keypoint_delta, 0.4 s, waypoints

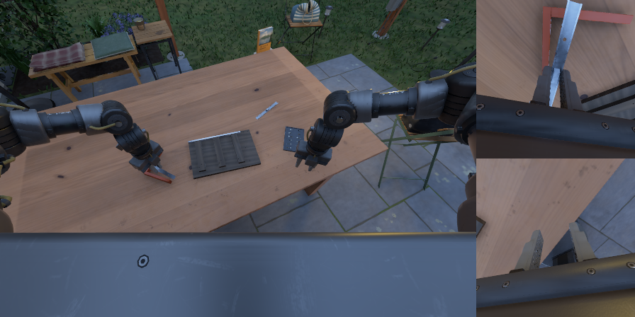R 259 636 334, 0 100 -1, 94 0 -34, 40. L -334 671 342, 0 100 0, 47 0 88, 14. Base. Head 0 60. Camera 748, 0 87 50, 100 0 0

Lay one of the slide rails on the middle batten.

R500500500 L647499572501501481499501519 B500500500 E501500
